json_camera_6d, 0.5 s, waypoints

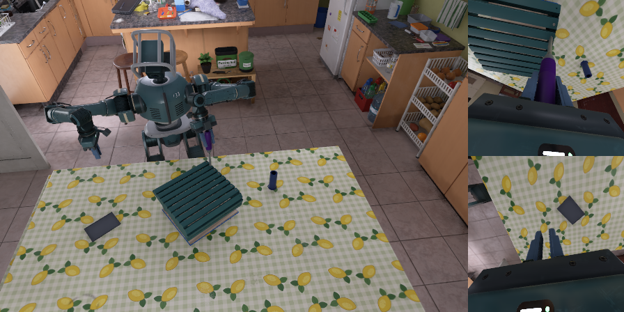R -608 -6 1361, 2 72 69, 15 68 -71, 14. L -116 -63 1420, 23 88 43, 81 -41 41, 31. Base. Camera 1283, -2 -72 -70
{"right": {"position": [-0.608, -0.006, 1.361], "rotation": [0.988, -0.119, 0.095, 0.151, 0.683, -0.715], "gripper": 0.014}, "left": {"position": [-0.116, -0.063, 1.420], "rotation": [-0.533, -0.253, 0.808, 0.814, -0.413, 0.408], "gripper": 0.031}, "base": [0.000, 0.000, 0.000]}

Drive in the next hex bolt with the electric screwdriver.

{"right": {"position": [-0.607, -0.006, 1.361], "rotation": [0.988, -0.118, 0.095, 0.151, 0.683, -0.714], "gripper": 0.014}, "left": {"position": [-0.116, -0.061, 1.426], "rotation": [-0.533, -0.251, 0.808, 0.814, -0.412, 0.409], "gripper": 0.001}, "base": [0.000, 0.000, 0.000]}
